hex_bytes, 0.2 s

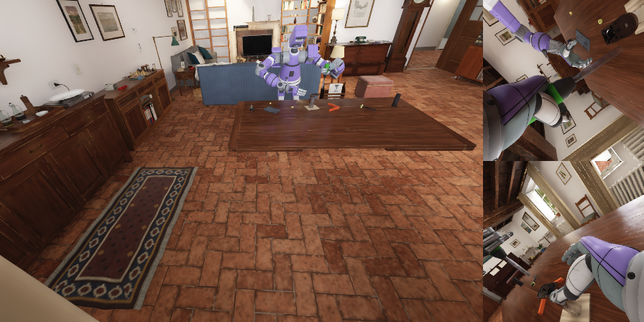R 557 627 1939, 96 25 16, 17 -1 -99, 69, tips 15 5 124, 21 89 125, 4 89 125, -13 90 122. L 716 471 1884, -30 14 -94, 94 -14 -32, 0, tips 18 -39 124, 18 -46 124, 6 -40 74, -10 -39 71. Base. Camera 1571, -3 59 81, 100 5 0

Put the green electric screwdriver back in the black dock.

84B7FF7EC8008008004758008008008008008008008008008008008008A99FD8477C08147F6FFF800800800800800800800800800800800800800800800
